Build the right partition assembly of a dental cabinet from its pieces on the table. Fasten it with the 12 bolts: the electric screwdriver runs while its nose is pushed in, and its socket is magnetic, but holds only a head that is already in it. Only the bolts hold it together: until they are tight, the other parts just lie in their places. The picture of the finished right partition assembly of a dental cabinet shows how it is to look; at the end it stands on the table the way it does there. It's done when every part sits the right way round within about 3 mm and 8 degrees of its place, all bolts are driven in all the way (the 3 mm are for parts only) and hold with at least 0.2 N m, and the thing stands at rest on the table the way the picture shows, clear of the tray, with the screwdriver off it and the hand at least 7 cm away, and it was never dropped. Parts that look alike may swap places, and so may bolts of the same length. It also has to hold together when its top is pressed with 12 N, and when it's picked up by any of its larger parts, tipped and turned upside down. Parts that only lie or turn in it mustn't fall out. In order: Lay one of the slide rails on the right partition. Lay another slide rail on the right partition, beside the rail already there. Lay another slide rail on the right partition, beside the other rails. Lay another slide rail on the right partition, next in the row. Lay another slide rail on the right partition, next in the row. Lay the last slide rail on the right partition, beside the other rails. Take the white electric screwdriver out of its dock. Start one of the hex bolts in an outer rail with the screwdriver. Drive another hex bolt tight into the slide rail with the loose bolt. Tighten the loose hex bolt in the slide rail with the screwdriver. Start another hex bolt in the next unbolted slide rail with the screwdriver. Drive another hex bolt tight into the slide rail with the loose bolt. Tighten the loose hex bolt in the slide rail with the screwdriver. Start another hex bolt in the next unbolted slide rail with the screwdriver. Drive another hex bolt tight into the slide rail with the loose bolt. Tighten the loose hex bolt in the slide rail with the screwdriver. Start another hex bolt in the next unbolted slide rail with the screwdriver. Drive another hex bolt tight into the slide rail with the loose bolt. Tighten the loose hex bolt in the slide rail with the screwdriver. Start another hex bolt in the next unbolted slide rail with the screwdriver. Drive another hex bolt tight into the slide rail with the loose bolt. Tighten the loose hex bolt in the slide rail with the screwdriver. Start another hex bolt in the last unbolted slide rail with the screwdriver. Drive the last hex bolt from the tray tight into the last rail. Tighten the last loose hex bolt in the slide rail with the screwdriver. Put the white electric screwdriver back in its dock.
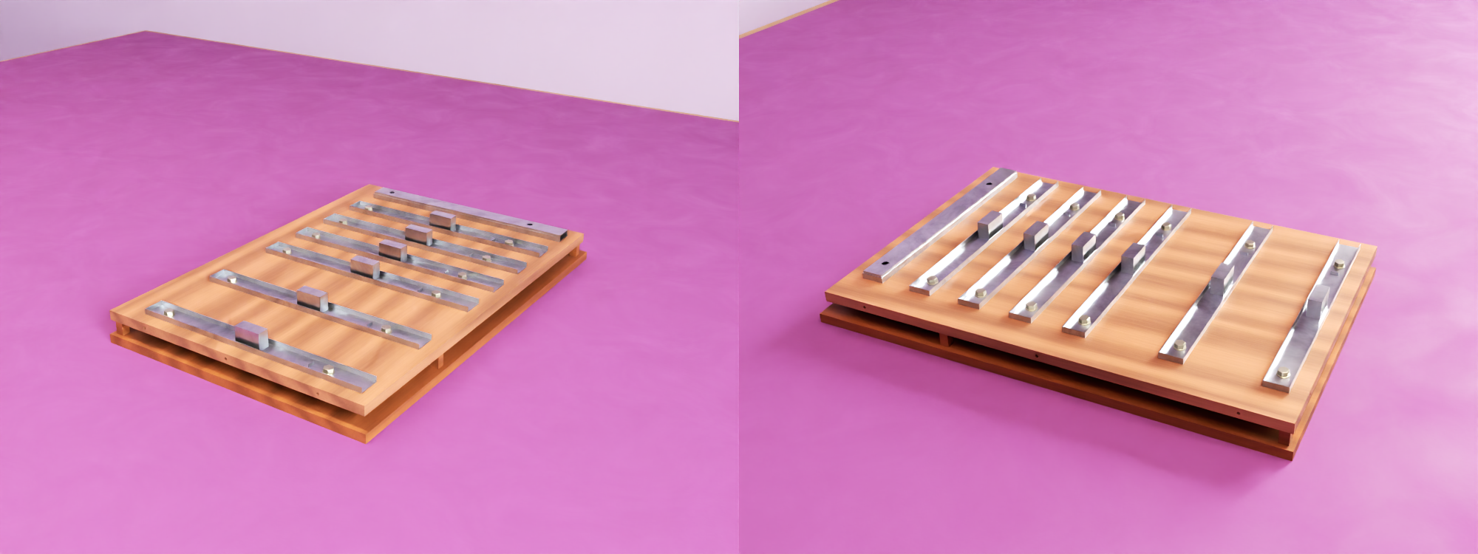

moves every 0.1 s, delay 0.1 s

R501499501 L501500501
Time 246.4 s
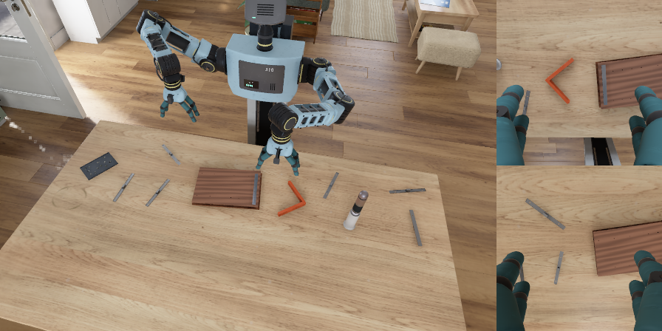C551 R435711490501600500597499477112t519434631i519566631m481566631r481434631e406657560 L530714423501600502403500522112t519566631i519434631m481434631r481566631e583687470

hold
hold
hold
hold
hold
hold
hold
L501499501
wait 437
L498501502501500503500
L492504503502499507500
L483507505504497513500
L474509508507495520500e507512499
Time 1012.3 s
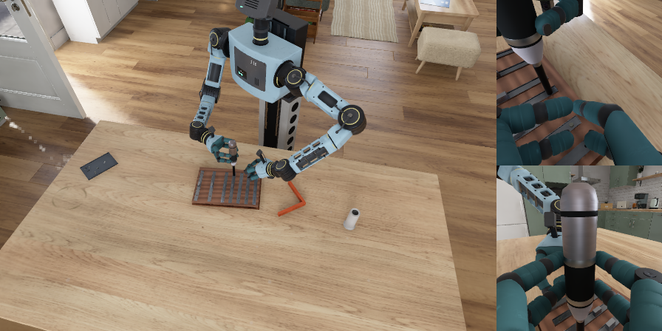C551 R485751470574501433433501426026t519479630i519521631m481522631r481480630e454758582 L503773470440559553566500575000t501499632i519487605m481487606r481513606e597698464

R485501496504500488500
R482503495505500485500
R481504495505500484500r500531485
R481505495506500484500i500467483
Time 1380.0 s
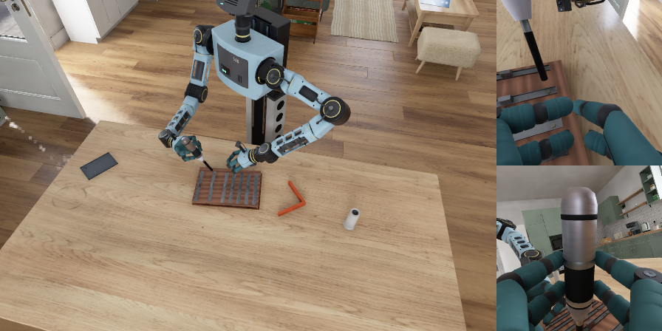C551 R444748473567467433439528425026t519479630i519521631m481521631r481479630e437754579 L480773478425560529536500593000t501500632i519487605m481487606r481513606e582693471

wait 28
R500497497500500503500
R500493489500500507500
R501490479500500513500
R502489470500500518500
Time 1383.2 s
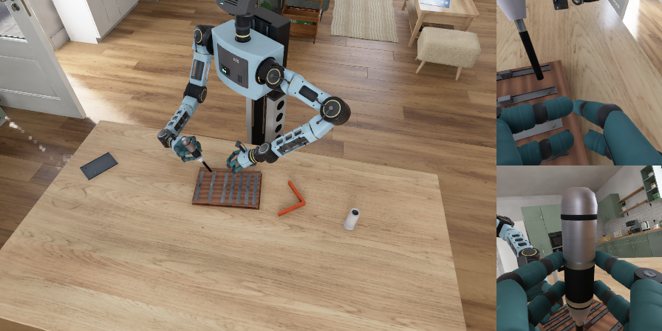C551 R444747471568470433438525425026t519479630i519521631m481521631r481479630e436754578 L480773478425560529536500593000t501500632i519487605m481487606r481513606e582693471

R502489465500500522500
R501489462500500523500
R501491465500500522500
R501495470501501519500
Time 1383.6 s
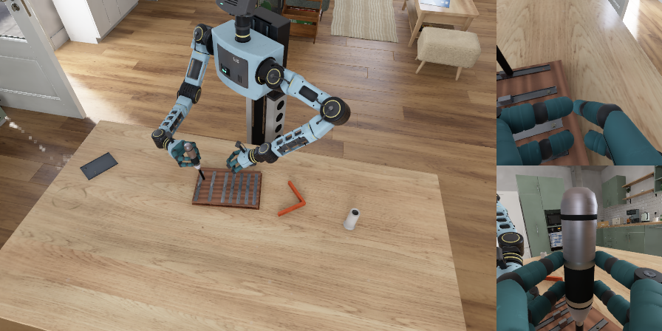C551 R445744459574487434435510425026t519479630i519521631m481521631r481479630e431746568 L480773478425560529536500593000t501500632i519487605m481487606r481513606e582693471

R501501479501501514500
R501507489
R501511497500500504500
R500511501
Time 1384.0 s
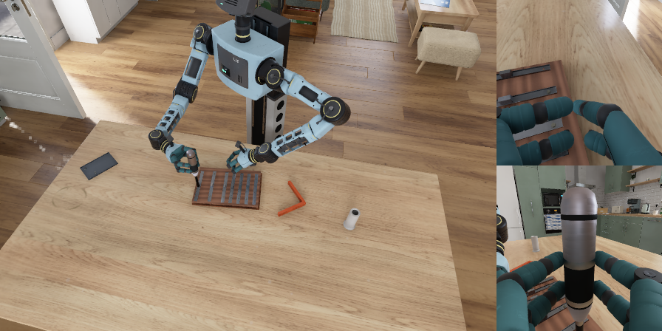C551 R446745451575498434434500425026t519479630i519521631m481521631r481479630e428739561 L480773478425560529536500593000t501500632i519487605m481487606r481513606e582693471

R500508503
R500504504
R501501505
hold
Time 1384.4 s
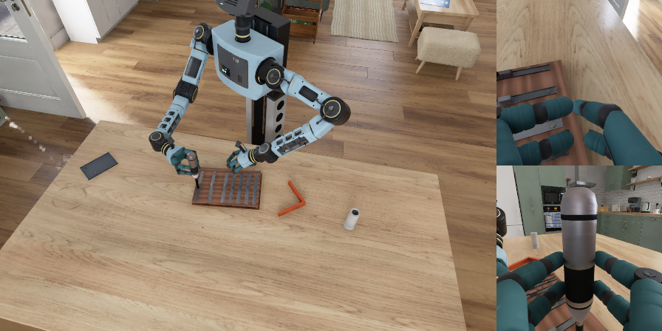C551 R446748452575499434434500425026t519479630i519521631m481521631r481479630e429738560 L480773478425560529536500593000t501500632i519487605m481487606r481513606e582693471

R500499504
R500499504
R500499504
R501499504
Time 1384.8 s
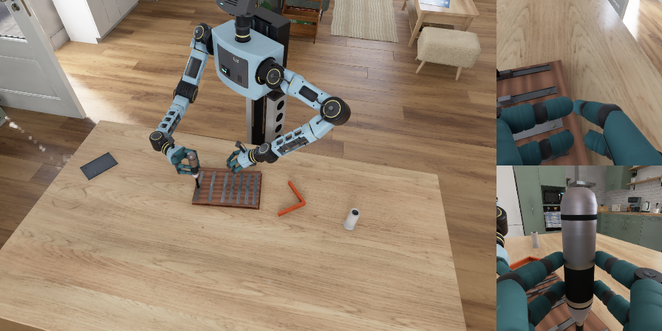C551 R446748453575499434434500425026t519479630i519521631m481521631r481479630e429739561 L480773478425560529536500593000t501500632i519487605m481487606r481513606e582693471

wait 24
Rm499466482
Rm499466482
Ri499468484m499466482
Ri499468484m499466482
Rm499466482
Rm499466482
Rm499466482
Rm499466482
Rm499466482
Rm499466482
Rm499466482
Rm499466482
Ri499468484m499466482
Ri499468484m499466482
Ri499468484m499466482
Ri499468484m499466482
Ri499468484m499466482
Ri499468484m499466482
Ri499468484m499466482
Ri499468484m499466482
Ri499468484m499466482
Ri499468484m499466482
Ri499468484m499466482
Ri499468484m499466482
Ri499468484m499466482
Ri499468484m499466482
Ri499468484m499466482
Ri499468484m499466482
Ri499468484m499466482
Ri499468484m499466482
Ri499468484m499466482
Ri499468484m499466482
Ri499468484m499466482
Ri499468484m499466482
Ri499468484m499466482
Ri499468484m499466482
Ri499468484m499466482
Ri499468484m499466482
Ri499468484m499466482
Ri499468484m499466482
Ri499468484m499466482
Ri499468484m499466482
Ri499468484m499466482
Ri499468484m499466482
Ri499468484m499466482
Ri499468484m499466482
Ri499468484m499466482
Ri499468484m499466482
Ri499468484m499466482
Ri499468484m499466482
Ri499468484m499466482
Ri499468484m499466482
Ri499468484m499466482
Ri499468484m499466482
Ri499468484m499466482
Ri499468484m499466482
Ri499468484m499466482
Ri499468484m499466482
Ri499468484m499466482
Ri499468484m499466482
Ri499468484m499466482
Ri499468484m499466482
Ri499468484m499466482
Ri499468484m499466482
Ri499468484m499466482
R500498502i499468484m499466482
R500494501i499468484m499466482r499532485 L500497501
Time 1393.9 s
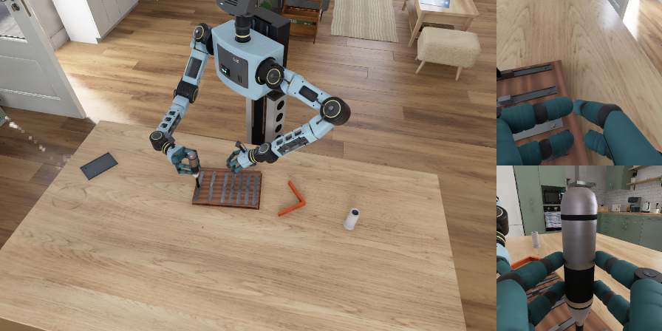C551 R446749453575499434434500425026t519479630i519521631m481521631r481479630e429740562 L480773478425560529536500593000t501500632i519487605m481487606r481513606e582693471

R499490499i499468484m499466482r499532485 L500493501
R500487499i499468484m499466482r499532485 L499491501
R500485500i499468484m499466482r499532484 L499490501500500499500
R501485505499498501500i499468484m499466482r499532484 L497492501500501498500
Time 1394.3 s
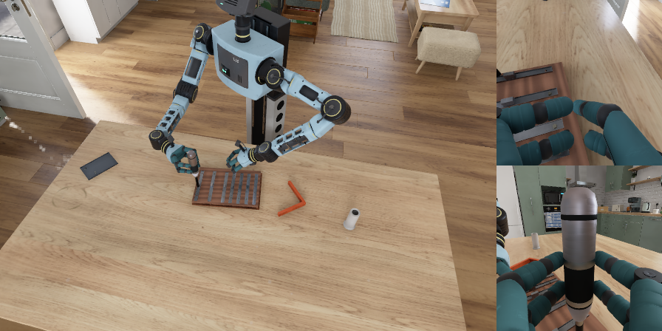C551 R446746452575499434434500425026t519479630i519521631m481521631r481479631e428740561 L479771478425560529536500593000t501500632i519487605m481487606r481513606e582692471

R503486511498495503500i499468484m499466482r499532484 L494494501500501496500
R507490523495488506500i499468484m499466482r499532484 L492496501500501495500
R510494536493480510500i499468484m499466482r499532484 L491498500499501495500
R511498548490473514500i499468484m499466482r499532484 L491499500499501495500
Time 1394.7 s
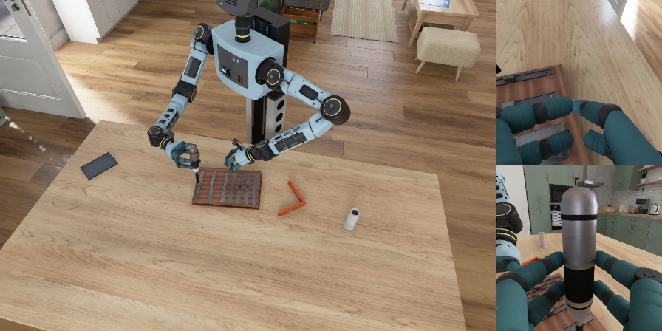C551 R448742457580501440440495420026t519479630i519521631m481521631r481479631e427740562 L478770478428563530537498593000t501500632i519487605m481487606r481513606e582691470

R511500555489468516500i499468484m499466482r499532484e481490502 L490499500499501495500
R508503558488466517500i499468484m499466482r499532484 L490500500499501495500
R505504558488465517500t500520492i499468484m499466482r499532484 L489500499499501495500
R500506557488464518500i499468484m499466482r499533484 L487500499499502495500
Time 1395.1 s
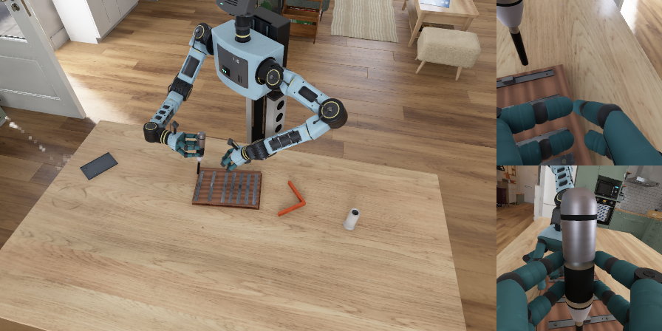C551 R452743475595511469473476407026t519479630i519521631m481521631r481479631e422738564 L474770477432567530538497592000t501500632i519487605m481487606r481513606e580694469

R496508556488464518500i499468484m499466482r499533484 L486499499499502494500
R492509554489464518500i499468484m499466482r499532484e484483496 L484499499499501494500
R489510551489465518500i499468484m499466482r499532484e479479498 L481500498499501493500
R485510547489465518500i499468484m499466482r499533484e475473498 L475501497498502492500
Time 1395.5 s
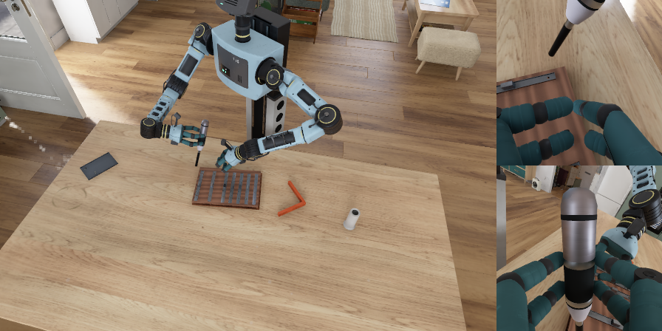C551 R451746493595530505517462409026t518479630i519521631m481521631r481479631e417735565 L470770477438572531540495592000t501500632i519487605m481487606r481513606e576699466

R481511544489466517500i499468484m499466482r499533484e474469499 L470502496498502490500
R478512540489466517500i499468484m499466482r499533484e475466498 L464502496498502488500
R475512537489466517500i499468484m499466482r499533484e477464498 L459502495498502487500e449530483
R472513533489466517500i499468484m499466482r499533484e480462496 L456503495498503487500
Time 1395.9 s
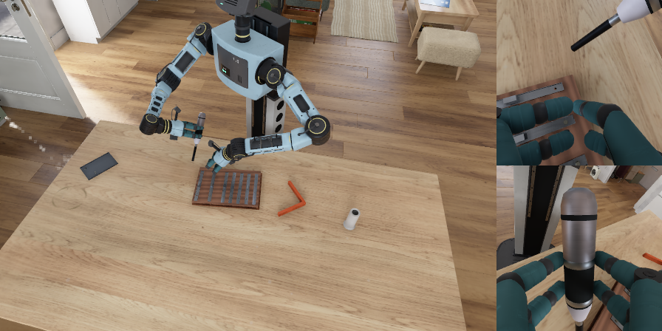C551 R445751508580550534557459429026t518479630i519521631m481521631r481479631e408726565 L460771475447579532542491590000t501500632i519487605m481487606r481513606e567708462

R469513529489466518500i499468484m499466482r499533484e483459495 L455504495497503486500
R466513523489465518500i499468484m499466482r499533484e486457494 L454504495497503486500
R464512519489465518500i499468484m499466482r499533484e489455493 L454504495497503486500
R462511513489465518500i499468484m499466482r499533484e493455492 L456505496498503487500
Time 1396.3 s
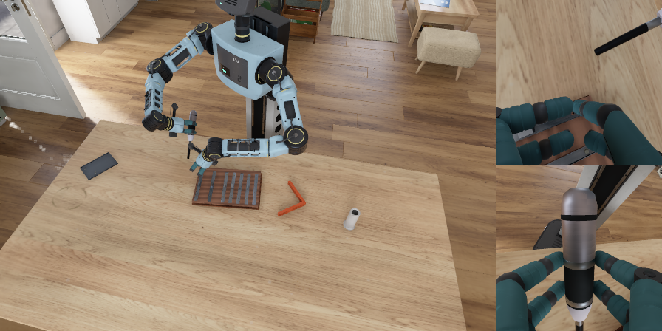C551 R435757518550569552586466462026t518479630i519521631m481521631r481479631e402714565 L445774473462587532543486589000t501500632i519487605m481487606r481513606e547717457

R460510508488465519500i499468484m499466482r499533484e497454492 L459505496498503488500
R459510502488465519500i499468484m499466482r499532484e501458492 L463506496498503488500
R458509495488465519500i499468484m499466482r499532484 L466506496497503489500e442498510
R459508488488465518500i499468484m499466482r499533484e504477493 L469507497497503489500
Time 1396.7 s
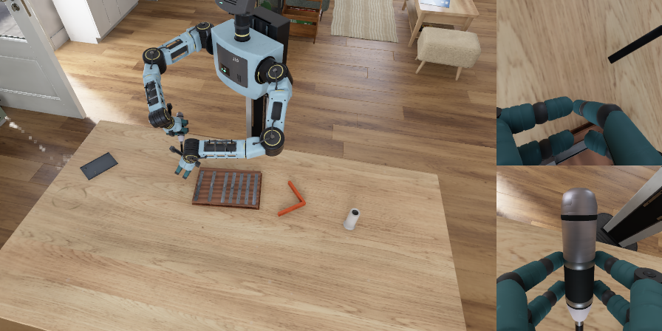C551 R421761520513583554598483503026t518479630i519521631m481521631r481479631e400699563 L431776471477592532544480588000t501500632i519487605m481487606r481513606e526719458

R459507482488466518500i499468484m499466482r499533484 L472507498497502490500
R460505476488466518500i499468484m499466482r499533484 L476505498498502491500
R463504472488467518500i499468484m499466482r499532484 L480506499498502491500
R469502471490470516500i499468484m499466482r499532484 L483506498498502491500
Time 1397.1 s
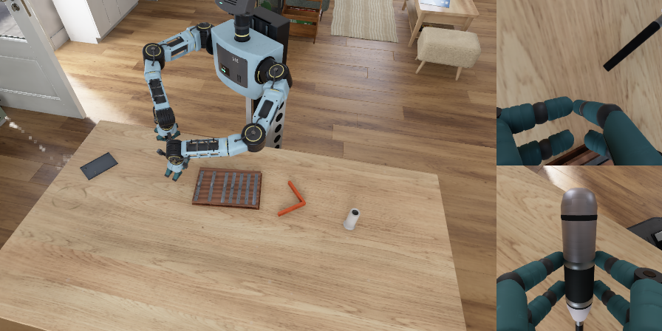C551 R406765514477588541591505541026t518479630i519521631m481521631r481479631e400693561 L422779469489594531544477587000t501500632i519487605m481487606r481513606e509718462

R476501473491476513500i499468484m499466482r499532484 L485505499498502492500
R484499481494484509500i499468484m499466482r499532484 L490504499
Ri499468484m499466482r499532484 L495502501499501497500
Ri499468484m499466482r499532484
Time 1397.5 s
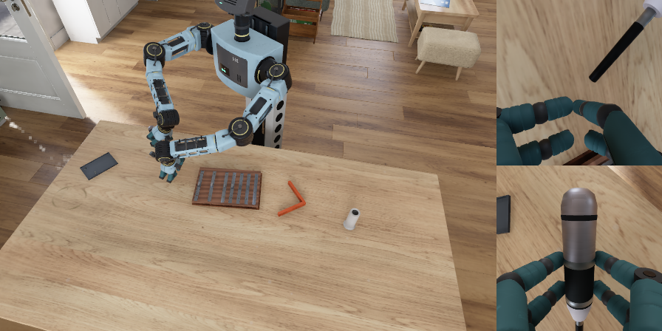C551 R398766505457587525577520561026t518479630i519521631m481521631r481479631e402691559 L418781469498595530544474586000t501500632i519487605m481487606r481513606e496716468

Ri499468484m499466482r499532484 L501499501
Ri499468484m499466482r499532484
Ri499468484m499466482r499532484
Ri499468484m499466482r499532484
Ri499468484m499466482r499532484 B501499500
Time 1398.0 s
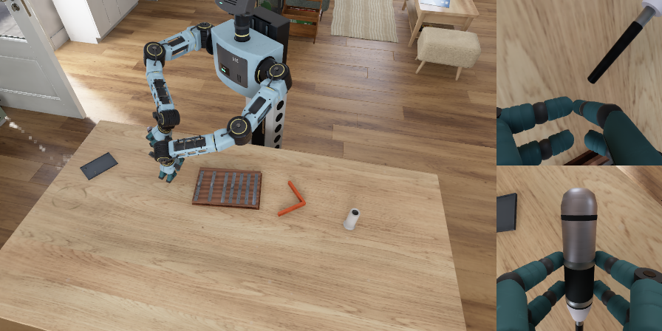C551 R397766505455586523575522562026t518479630i519521631m481521631r481479631e402691559 L418781469499595530544474586000t501500632i519487605m481487606r481513606e495716469

Ri499468484m499466482r499532484 B506494500
Ri499468484m499466482r499532484 B513486500
Ri499468484m499466482r499532484 B520479500
Ri499468484m499466482r499532484 B527472500
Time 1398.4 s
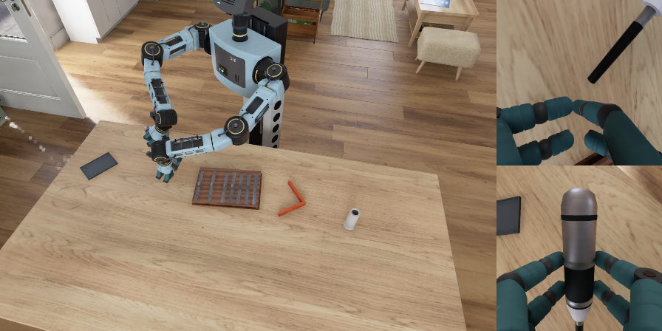C551 R393765505455586523575522562026t518479630i519521631m481521631r481479631e398691560 L413780469498595530544474586000t501500632i519487605m481487606r481513606e491716470

Ri499468484m499466482r499533484 B532466500
Ri499468484m499466482r499533484 B537461500
Ri499468484m499466482r499532484 B541457500
Ri499468484m499466482r499532484 B544454501
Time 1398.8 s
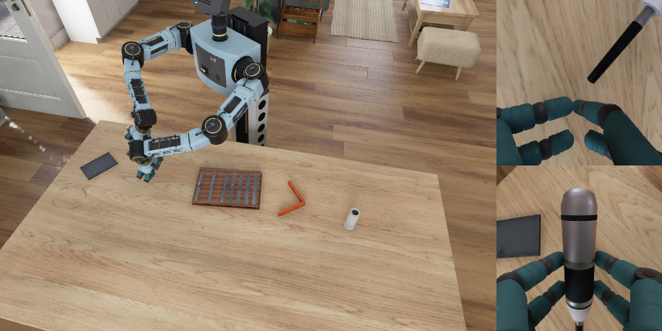C551 R370766506455586523575522562026t518479630i519521631m481521631r481479631e378691560 L391781470499595530544474586000t501500632i519487605m481487606r481513606e471716471

Ri499468484m499466482r499532484 B545453501
Ri499468484m499466482r499533484 B545452500
Ri499468484m499466482r499533484 B545452500
Ri499468484m499466482r499533484 B543455500
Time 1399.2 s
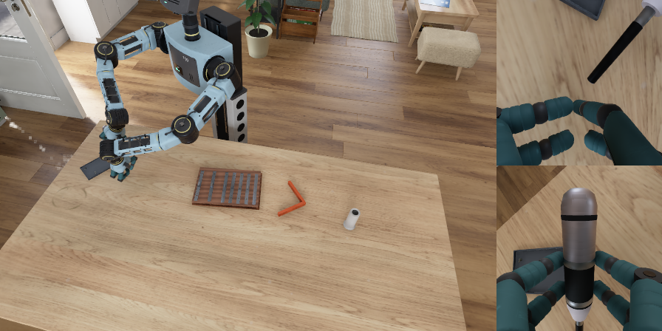C551 R341766507455586523575522562026t518479630i519521631m481521631r481479631e349691562 L362781471499595530544474586000t501500632i519487605m481487606r481513606e443716472

Ri499468484m499466482r499532484 B540458500
Ri499468484m499466482r499533484 B536462500
Ri499468484m499466482r499533484 B531468500
Ri499468484m499466482r499533484 B525474500
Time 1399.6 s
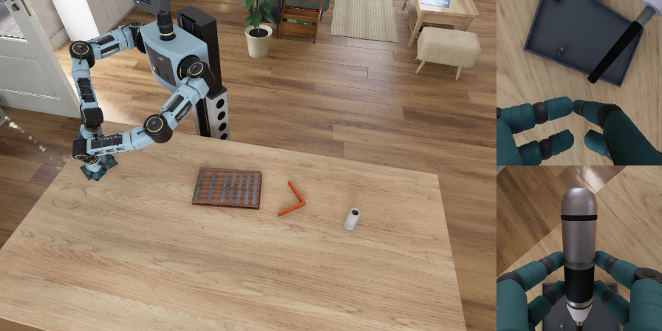C551 R316766508455586523575522562026t518479630i519521631m481521631r481479631e323691563 L336781472499596530544474586000t501500632i519487605m481487606r481513606e417716473

Ri499468484m499466482r499533484 B518480500
Ri499468484m499466482r499533484 B511488500
Ri499468484m499466482r499533484 B505495500
Ri499468484m499466482r499533484
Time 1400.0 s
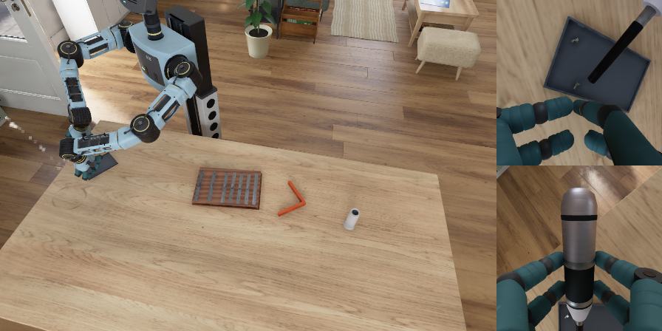C551 R306766509456587523575522562026t518479630i519521631m481521631r481479631e311691563 L326781473499596530544474586000t501500632i519487605m481487606r481513606e405716473

Ri499468484m499466482r499533484
Ri499468484m499466482r499533484
Ri499468484m499466482r499533484
Ri499468484m499466482r499533484
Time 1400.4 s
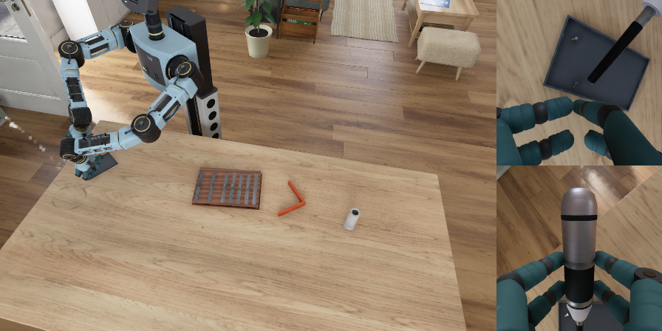C551 R306766509455586523575522562026t518479630i519521631m481521631r481479631e311691563 L327781473499595530544474586000t501500632i519487605m481487606r481513606e404716473

Ri499468484m499466482r499533484
Ri499468484m499466482r499533484
Ri499468484m499466482r499533484
Ri499468484m499466482r499533484
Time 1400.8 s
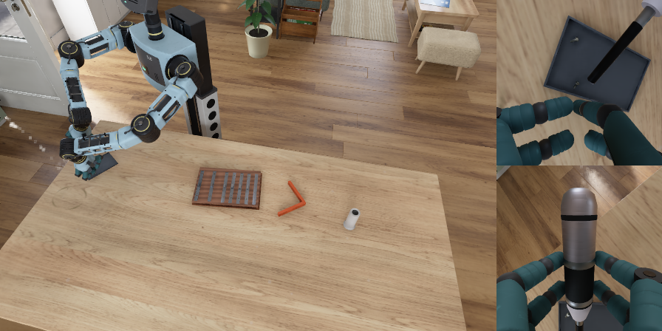C551 R306766509455586523575522562026t518479630i519521631m481521631r481479631e311691563 L327781473499595530544474586000t501500632i519487605m481487606r481513606e404716473

Ri499468484m499466482r499533484
Ri499468484m499467482r499533484
Ri499468484m499467482r499533484
Ri499468484m499466482r499533484
Ri499468484m499467483r499533484
Ri499468484m499467483r499533484
Ri499468484m499467483r499533484
Ri499468484m499467483r499533484
Ri499468484m499467483r499533484
Ri499468484m499467483r499533484
Ri499468484m499467483r499533484
Ri499468484m499467483r499533484
Ri499468484m499467483r499533484
Ri499468484m499467483r499533484
Ri499468484m499467483r499533484
Ri499468484m499467483r499533484
Ri499468484m499467483r499533484
Ri499468484m499467483r499533484
R500500502500501500500i499468484m499467483r499533484 L500503502
R498502505500502500500i499468484m499467483r499533484 L497509504
R498504506500503500500i499468484m499467483r499533484 L496514505
R498506505i499468484m499467483r499533484 L496515505
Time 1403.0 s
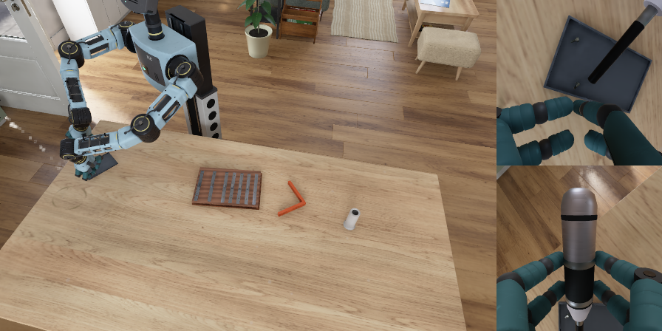C551 R306766509455586524576522562026t518479630i519521631m481521631r481479631e310691563 L326782473499595530544474586000t501500632i519487605m481487606r481513606e403716474

R499506503i499468484m499467483r499533484 L498512504
R500505502i499468484m499467483r499533484 L500509502
R501504501i499468484m499467483r499533484 L501506501
Ri499468484m499467483r499533484 L501504501
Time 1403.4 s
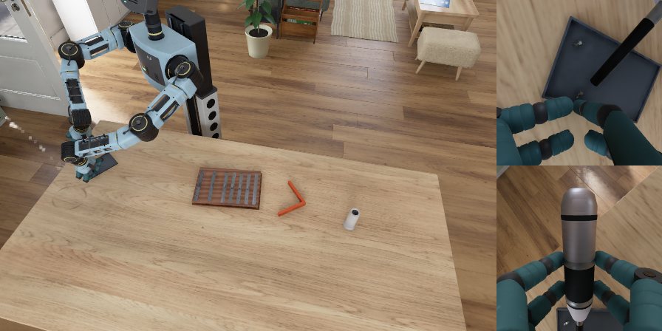C551 R305769510456586525577522560026t518479630i519521631m481521631r481479631e310692564 L325786474499595530544474586000t501500632i519487605m481487606r481513606e401717477

R501501501i499468484m499467483r499533484 L501503501
Ri499468484m499467483r499533484
Ri499468484m499467483r499533484
Ri499468484m499467483r499533484
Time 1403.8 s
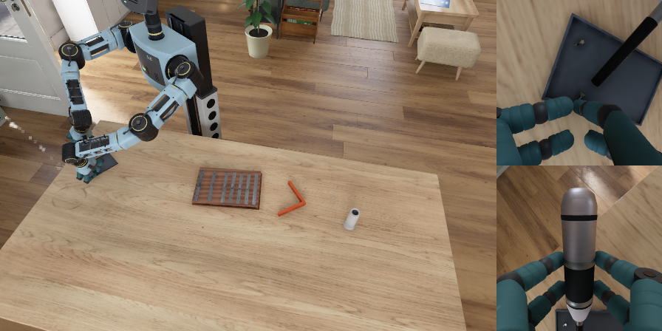C551 R305770510456586525577522560026t518479630i519521631m481521631r481479631e310693564 L325788474499595530544474586000t501500632i519487605m481487606r481513606e401718477

Ri499468484m499467483r499533484
Ri499468484m499467483r499533484
Ri499468484m499467483r499533484
Ri499468484m499467482r499533483
R501499502i499468484m499467482r499533483 L501498503
R500499504i499468484m499467483r499533484 L500498504
R499499505i499468484m499467483r499533484 L499499505
R499498506i499468484m499467482r499533483 L499499506
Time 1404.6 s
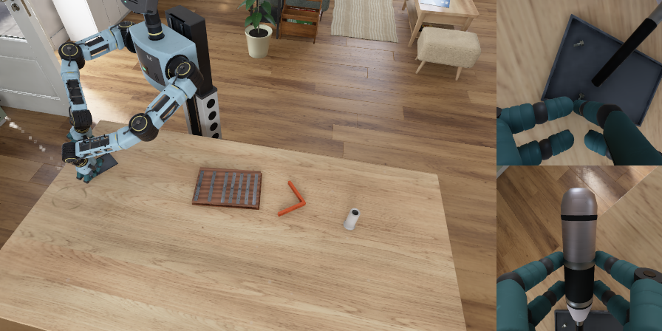C551 R305770511456586525577522560026t518479630i519521631m481521631r481479631e310693564 L325788474499595530544474586000t501500632i519487605m481487606r481513606e401718477

R498498505i499468484m499467482r499533483 L499499506
R498498505i499468484m499467482r499533483 L499499505
R498499505i499468484m499467483r499533484 L499499505
R499499505i499468484m499467483r499533484 L498499505
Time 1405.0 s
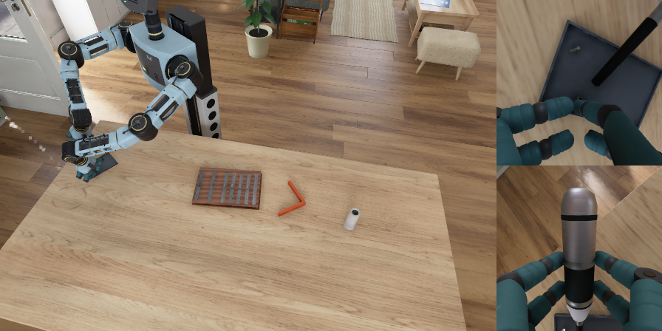C551 R304770512456586525577522560026t518479630i519521631m481521631r481479631e309693565 L324788476499595530544474586000t501500632i519487605m481487606r481513606e400718478

R499499505i499468484m499467482r499533483 L498499505
R499498505i499468484m499467482r499533483 L499499505
R498497505i499468484m499467483r499533484 L499498505
R498497505i499468484m499467483r499533484 L499498506
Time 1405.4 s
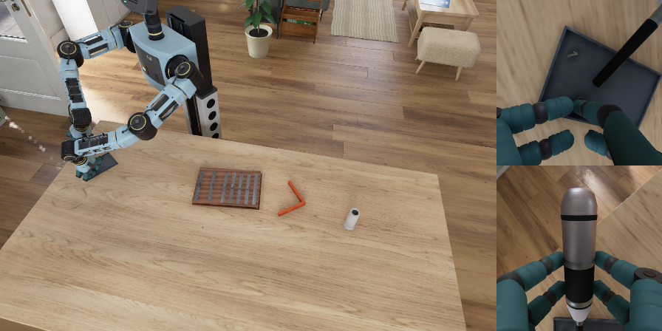C551 R304770514456586525577522560026t518479630i519521631m481521631r481479631e308692566 L323788477499595530544474586000t501500632i519487605m481487606r481513606e399718479

R500495503i498468484m499467483r499533484 L500495504
R502492500i498468484m499467482r499533483 L502492501
R504486496i498468484m499467482r499533483 L504487496
R506481494i498468484m499467483r499533484 L506483493
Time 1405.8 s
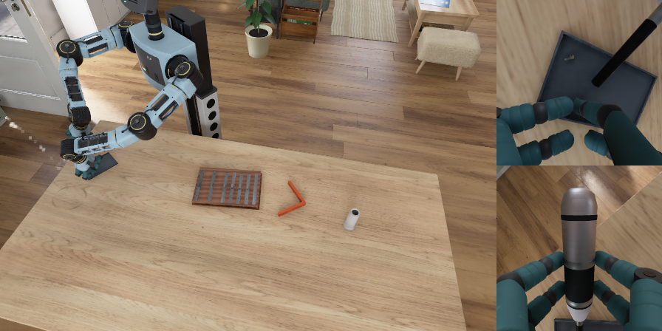C551 R303768514456586525577522560026t518479630i519521631m481521631r481479631e307692567 L323786478499596530544474586000t501500632i519487605m481487606r481513606e399718479

R505483494i498468484m499467483r499533484 L506485494
Ri498468484m499467483r498533484 L504490497
R502495499i498468484m498467482r498533483
Ri498468484m498467482r498533483
